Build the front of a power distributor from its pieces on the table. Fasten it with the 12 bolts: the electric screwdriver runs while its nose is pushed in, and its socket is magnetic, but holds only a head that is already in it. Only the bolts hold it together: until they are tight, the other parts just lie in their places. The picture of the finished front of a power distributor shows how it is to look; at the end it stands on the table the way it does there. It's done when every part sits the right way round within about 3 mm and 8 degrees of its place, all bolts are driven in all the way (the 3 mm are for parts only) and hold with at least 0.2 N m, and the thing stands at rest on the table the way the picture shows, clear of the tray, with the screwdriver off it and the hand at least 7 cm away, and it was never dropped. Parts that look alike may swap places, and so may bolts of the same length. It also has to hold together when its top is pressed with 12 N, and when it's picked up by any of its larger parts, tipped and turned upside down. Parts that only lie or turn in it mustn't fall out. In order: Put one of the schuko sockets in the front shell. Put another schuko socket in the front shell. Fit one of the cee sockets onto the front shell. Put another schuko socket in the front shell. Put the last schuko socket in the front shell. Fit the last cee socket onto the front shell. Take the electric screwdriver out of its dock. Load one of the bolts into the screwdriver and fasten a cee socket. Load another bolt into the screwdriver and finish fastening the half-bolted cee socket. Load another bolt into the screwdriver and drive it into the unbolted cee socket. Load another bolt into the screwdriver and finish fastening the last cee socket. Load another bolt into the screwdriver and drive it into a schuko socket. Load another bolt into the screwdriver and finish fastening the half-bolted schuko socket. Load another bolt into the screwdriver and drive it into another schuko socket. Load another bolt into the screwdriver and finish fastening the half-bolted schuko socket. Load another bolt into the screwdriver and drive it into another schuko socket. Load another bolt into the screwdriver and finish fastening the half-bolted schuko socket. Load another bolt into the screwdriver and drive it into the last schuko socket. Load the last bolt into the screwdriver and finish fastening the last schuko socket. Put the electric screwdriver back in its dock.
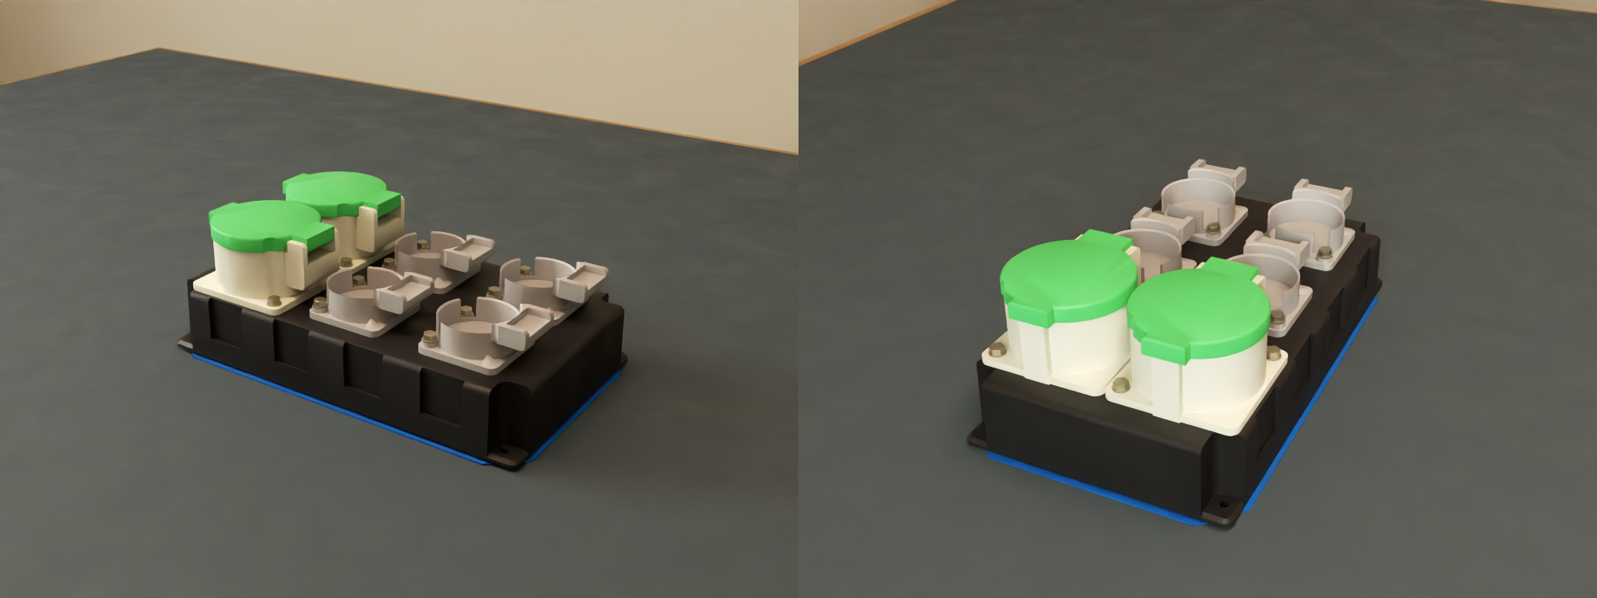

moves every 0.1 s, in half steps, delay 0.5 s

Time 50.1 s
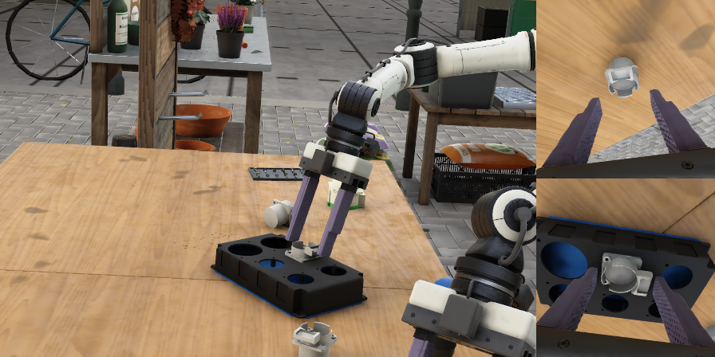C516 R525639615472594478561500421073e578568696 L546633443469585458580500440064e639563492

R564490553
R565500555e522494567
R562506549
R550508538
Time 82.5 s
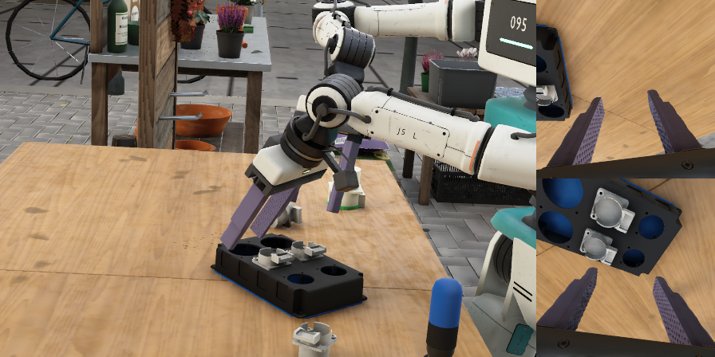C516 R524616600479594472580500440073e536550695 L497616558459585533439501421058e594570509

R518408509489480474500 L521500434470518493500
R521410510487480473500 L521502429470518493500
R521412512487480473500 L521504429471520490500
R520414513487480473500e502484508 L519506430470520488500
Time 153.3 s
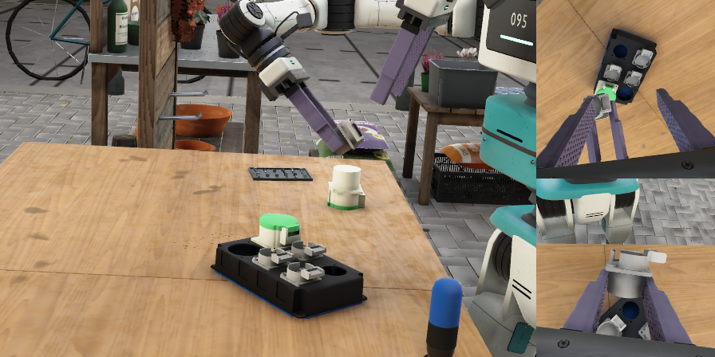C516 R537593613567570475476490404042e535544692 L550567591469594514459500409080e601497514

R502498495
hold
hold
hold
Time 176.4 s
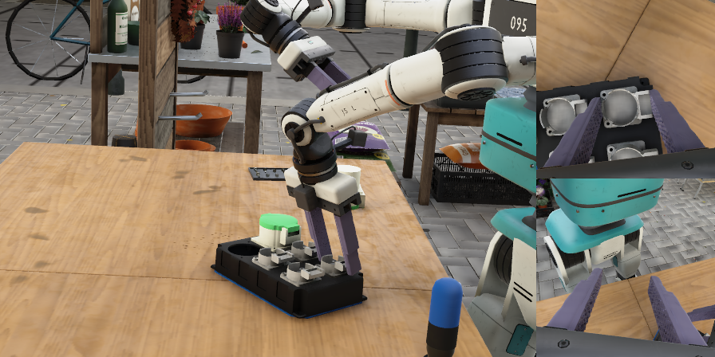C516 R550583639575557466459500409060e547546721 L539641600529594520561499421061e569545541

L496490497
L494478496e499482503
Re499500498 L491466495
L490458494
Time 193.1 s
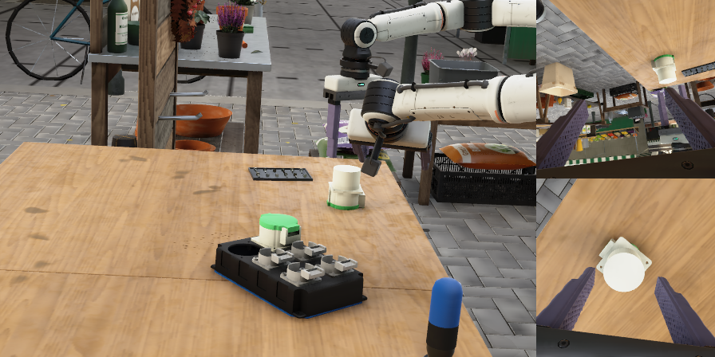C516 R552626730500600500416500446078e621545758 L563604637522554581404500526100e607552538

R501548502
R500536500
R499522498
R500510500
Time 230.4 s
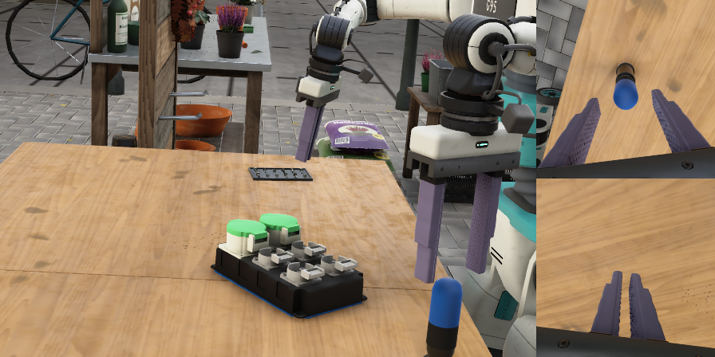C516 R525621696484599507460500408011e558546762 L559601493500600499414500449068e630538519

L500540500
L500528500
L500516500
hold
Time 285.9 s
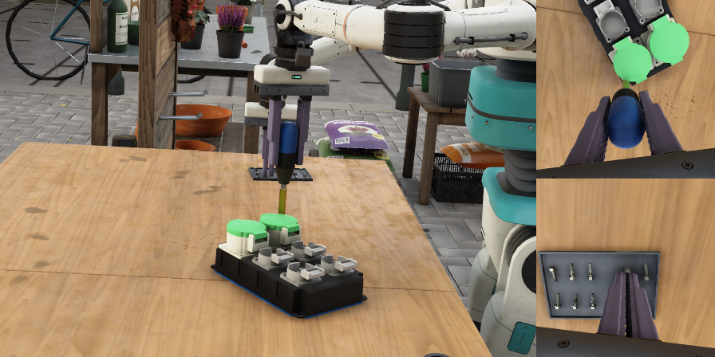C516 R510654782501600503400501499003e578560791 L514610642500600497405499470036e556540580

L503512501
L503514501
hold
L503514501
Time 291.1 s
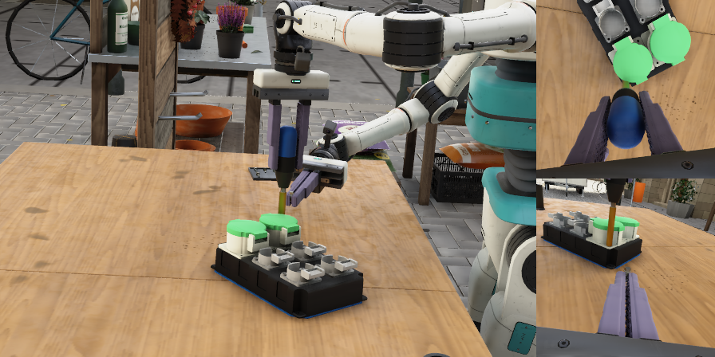C516 R520639680463518409407500537003e607601777 L514611642500600497405499470036e556543581

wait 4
L502512499
L502506499
L502498499
L501486502
L502474504500500500500
L501456506
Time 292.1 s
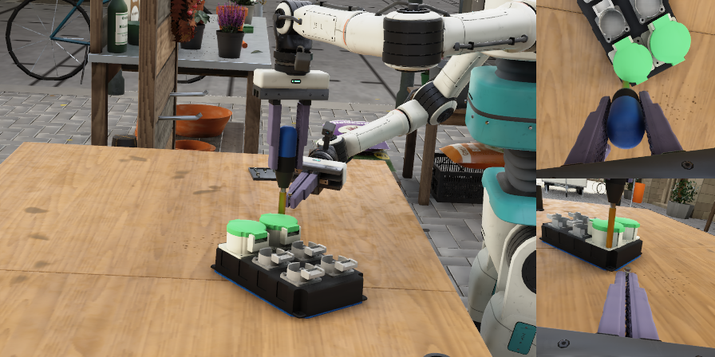C516 R519639678463519409407500537003e606602775 L514611642500600497405499470036e556543581

L502442508
L501440515
L502446530
L504456549
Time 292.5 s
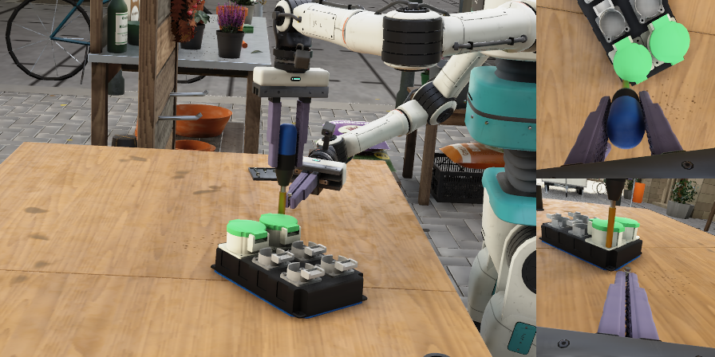C516 R519639678463519409407500537003e606602775 L514610642500600497405499470036e556543581

L505470569502500499500
L508484583e469488560
L509496591
L507504590503500501500
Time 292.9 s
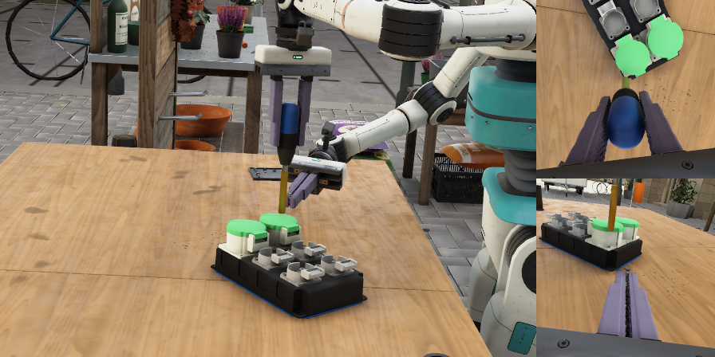C516 R519639678463519409407500537003e606602775 L514600644500600497405499470036e554538582

L507512586
L508518574
L507522555502500499500
L503520534
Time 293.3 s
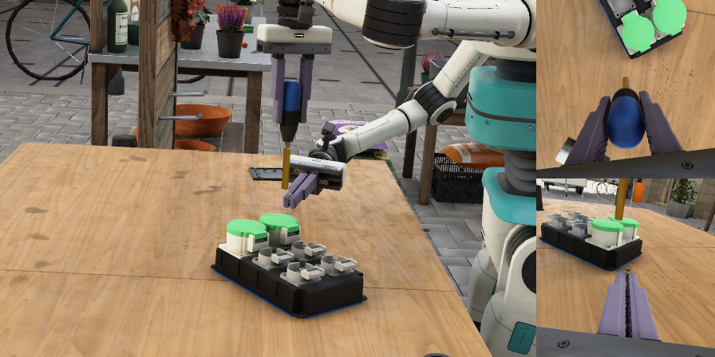C516 R519639678463519409407500537003e606602775 L515593658501600498405500470036e549535593

L501514515
L500508504
L501504502
hold
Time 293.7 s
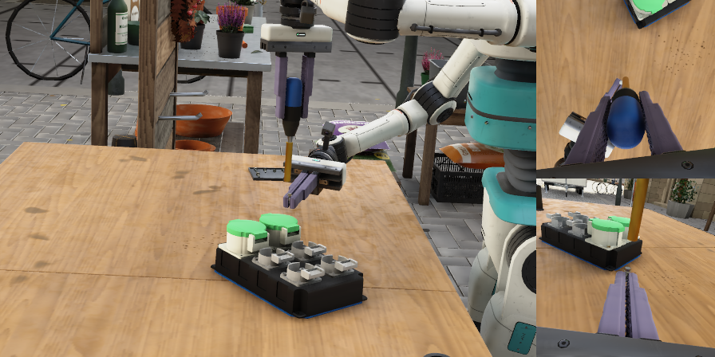C516 R519639678463519409407500537003e606602775 L517595676501600498405500470036e544537608

hold
hold
hold
hold
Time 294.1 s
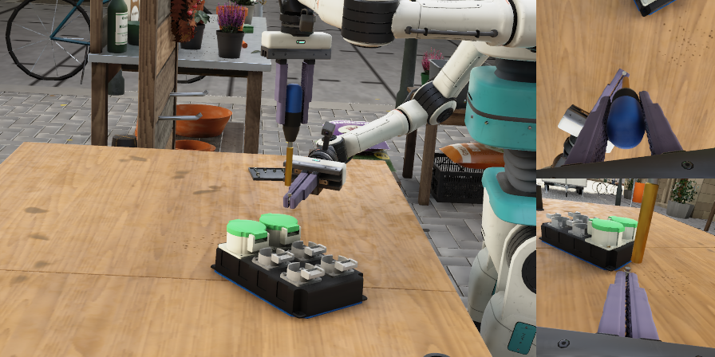C516 R519639678463519409407500537003e606602775 L517599681501600499405501470036e543539611

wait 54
L504500494500508500500e501494493
L508506485501522502500
L505510484501530502500
R500498500 L503510492500532500500
L502508499497532499500
L501506502498534501500
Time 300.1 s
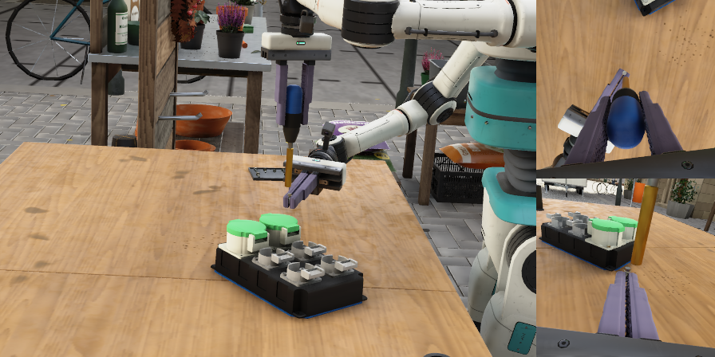C516 R519639678463519409407500537003e606602775 L517599681501600499405501470036e543539611

L500504500500504500500
L500502500500456500500
L500500500500426500500e501498497
L499500498501418502500
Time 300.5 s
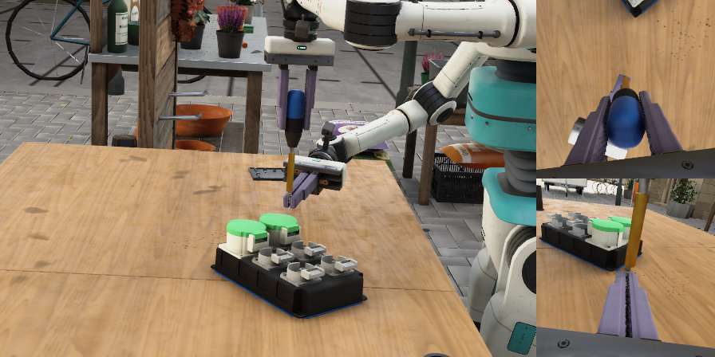C516 R519639678463519409407500537003e606602775 L518601679500600500401500489036e544539608

L501500497501418502500
L502498499500418500500
L500498500500416500500e499498503
L501498502500418500500
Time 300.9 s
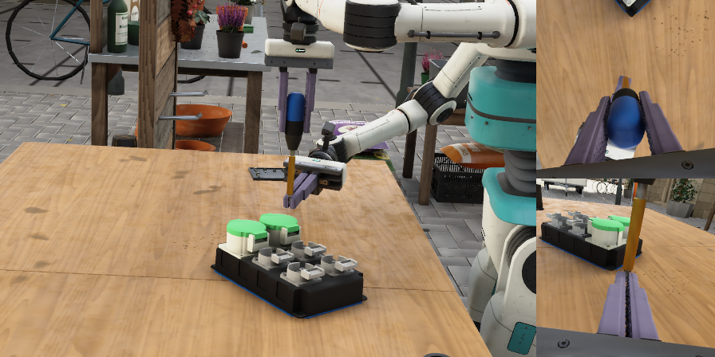C516 R519640678463519409407500537003e606602775 L518603679500600499401500487036e544540609

L501498502500460500500
L498498501500528500500
L500498500502570499500
L499498498500582500500e501494497
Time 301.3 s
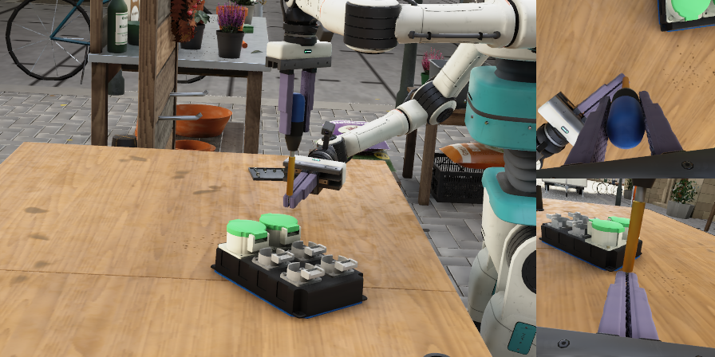C516 R519639678463519409407500537003e606602775 L519603678501600499427500432036e544541608

L502498499500584500500
L503498501500582500500
L501498502500582500500
L499496503500584500500
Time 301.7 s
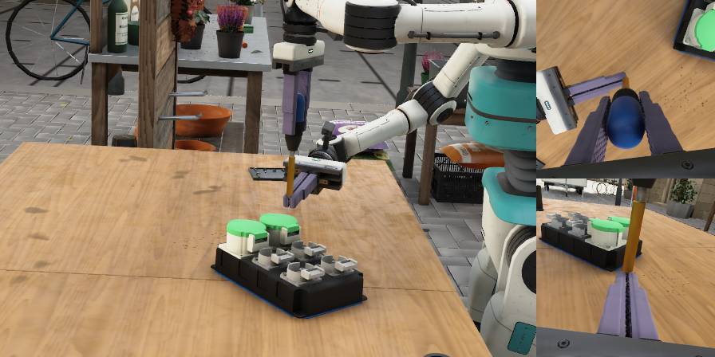C516 R519639678463519409407500538002e606602775 L519603678501600499445500417036e544541609

L498498501500584500500e500492500
L500498500500582500500
L499498498500538500500
L502498499500472500500
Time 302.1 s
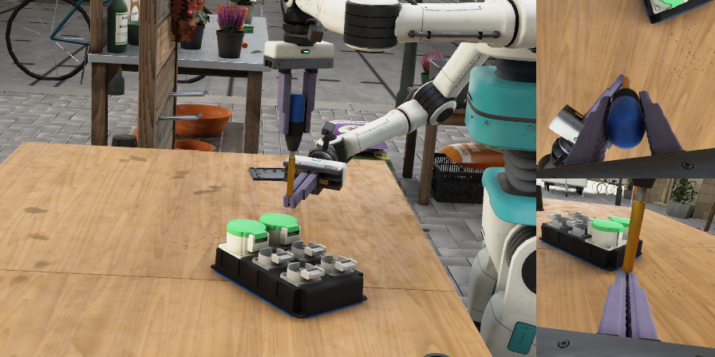C516 R519639678463519409407500537002e606602775 L519603679500600499407500464036e544540608

L502500499500436500500
L500502500500432500500
L500502500500450500500
L500500500500478500500
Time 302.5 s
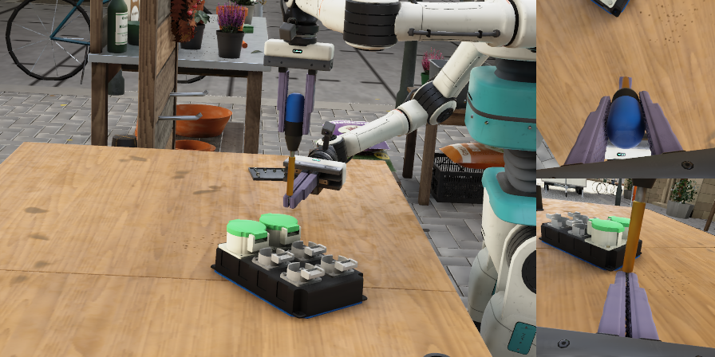C516 R519639678463519409407500537003e606602775 L518603679500600499403500526036e544539608

hold
hold
hold
hold
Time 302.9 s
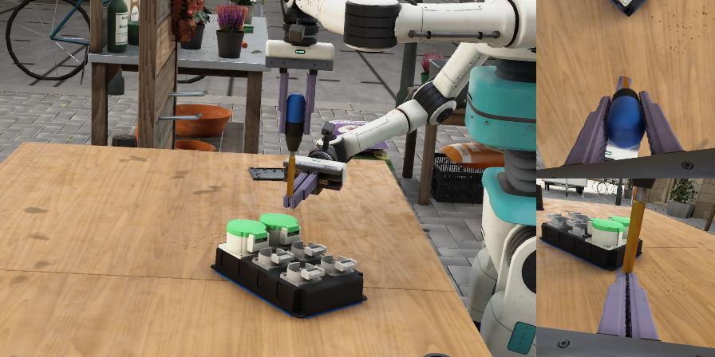C516 R519640678463519409407500537002e606602775 L519603679500600499400500493036e544540608

hold
hold
hold
hold
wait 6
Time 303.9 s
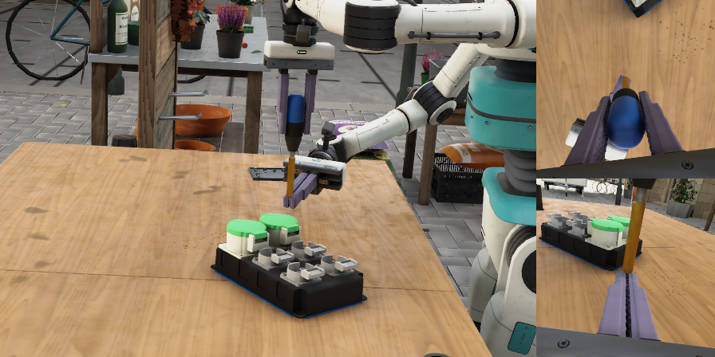C516 R519639678463519409407500537002e606602775 L518603679500600499401500483036e544541608

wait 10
R500500500500500500514
R500500500500500500509
hold
hold
hold
R502500504 L500494500
R504500509501500502500 L501488497
R507500519504500504500e503492521 L497476486501498502500
R507498528509498509500 L495468467503498501500e507480465
R503494534515494517500 L493462445506496499500
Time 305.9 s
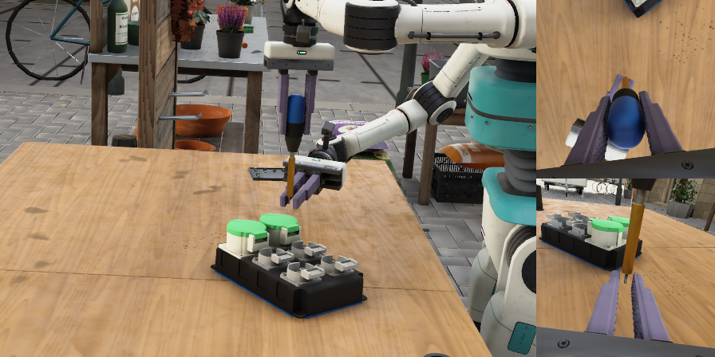C516 R519639678463519409407500537016e606602775 L519604679500600499401500483036e544541608

R504494536522492522500 L491464424507494496500
R502492535523492524500 L489466410508494498500
R502492535524490526500 L488470403508496498500
R502494535524488526500 L488476403508494498500
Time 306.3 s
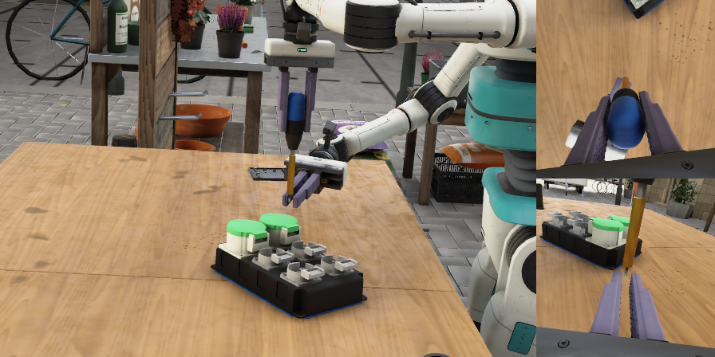C516 R520639680463519409407498537011e607601777 L518601677500600499402500483036e544540607

R502496535524488526500 L488482403508494498500e547494428
R500496536524488526500 L491488404508494498500
R502496535525486523500 L489490405508494498500
R502496535525486523500 L487496406507494496500
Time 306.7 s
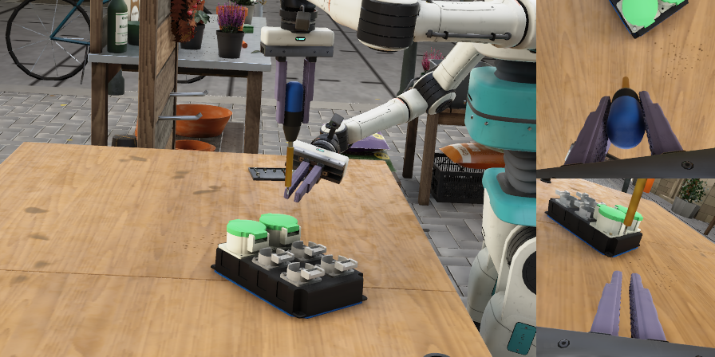C516 R521638688464527411407479531011e607597785 L516594662501600505402502479036e549537592

R502500535523486524500 L486502404507494496500
R502500535523484524500 L489512414506494499500
R501500538525484523500 L490522431504496500500
R502498535525482523500 L493534454502498499500e524504481
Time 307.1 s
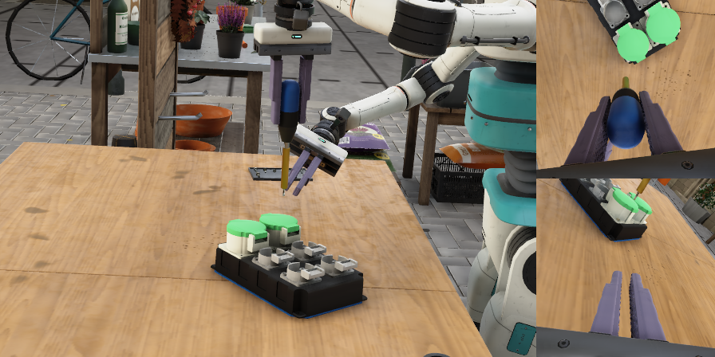C516 R521637696465536414412456517011e607592791 L514590641502599512403505475036e560537575

R500498536522482522500 L497546475502498499500
R501500538522482522500 L499548489
R501500538522480522500 L501546497
R502500535524480522500 L501532502
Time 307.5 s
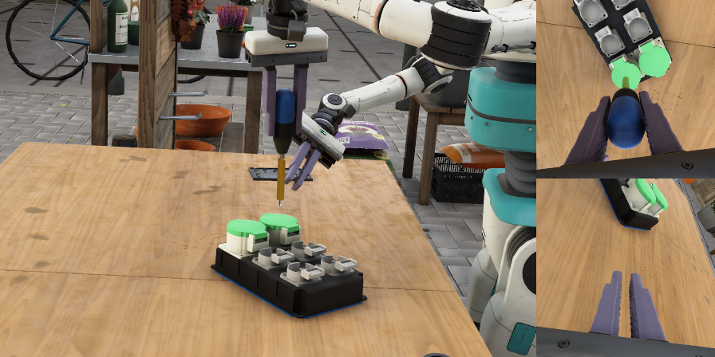C516 R521637704467546417421439498011e606587796 L511591621503598518405508471036e569539565

R501500538523480520500 L499518503
R503500537523478520500 L498508501
R501502538521478521500
R502502535520476519500
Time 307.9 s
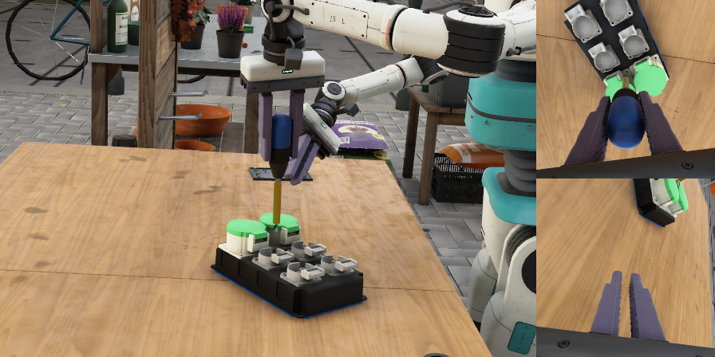C516 R521636712469555422434429476011e606582800 L510601614503598520405509470036e573541562

R503504537522476518500e495478512
R503502537522476518500
R501502538522476518500
R501502538522474518500
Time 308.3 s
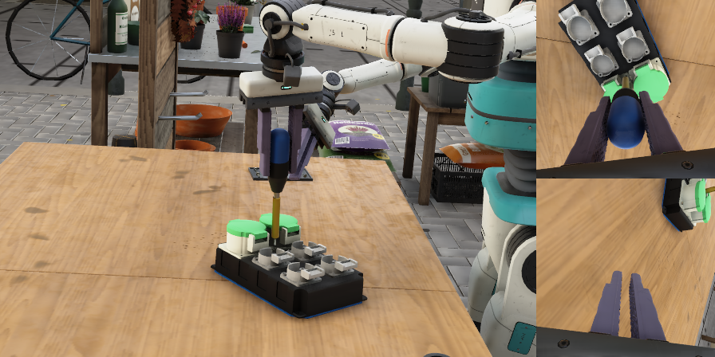C516 R521636720471563428451426454011e606578803 L510606614503598520405509470036e573543562

R503504537520474517500
R503504537519474515500
R501504538521474514500
R501504538521472514500
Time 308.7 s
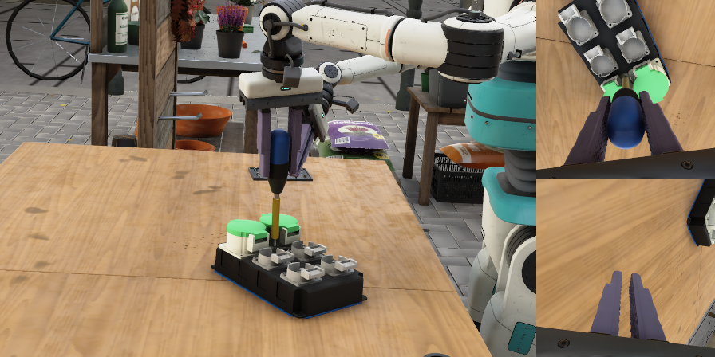C516 R522637728474571434472429435011e605574805 L510606614503598520405509470036e573543562

R503504537521472514500
R503504537521472514500
R503506537520470513500
R503506537519470511500
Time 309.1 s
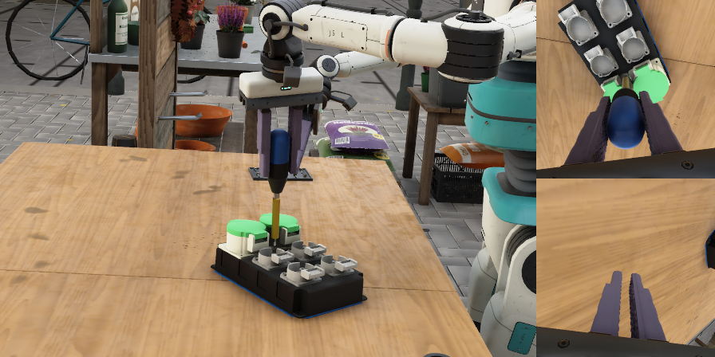C516 R522638736477577441495438422011e605571807 L510606614503598520405509470036e573543562

R503506537519470511500
R503506538519470511500
R501504538519470511500
R503504537518468509500
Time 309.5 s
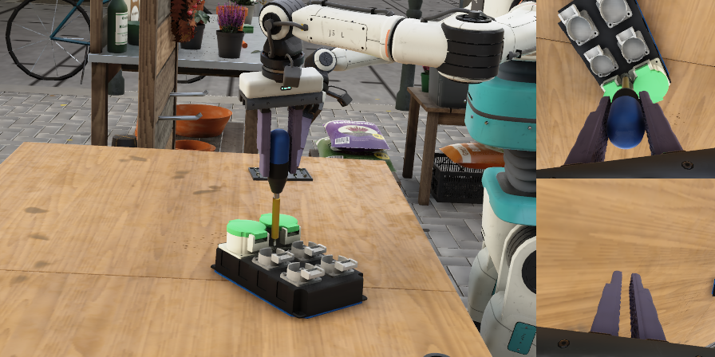C516 R522638744480583449519452414011e605569807 L510606614503598520405509470036e573543562

R503506537518468509500
R501508538517468507500
R501508538517468507500
R503506537517468507500
